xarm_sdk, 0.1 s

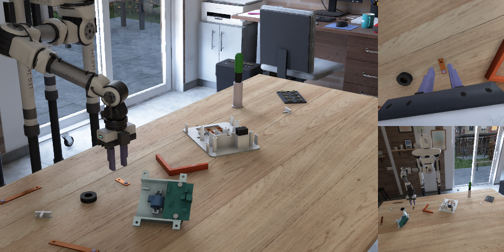R 670 -249 57, 0 0 -100, 14 99 0, 32. Base. Camera 1749 -1290 779, -57 73 -37, 79 61 0
arm.set_servo_cartesian([669.7, -249.3, 57.1, -179.9, -0.1, 172.1])
arm.set_gripper_position(249)
base.move(0.0, 0.0, 0.0)

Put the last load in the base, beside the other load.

arm.set_servo_cartesian([669.7, -249.3, 55.1, -179.9, -0.1, 172.1])
base.move(0.1, 0.1, 0.0)
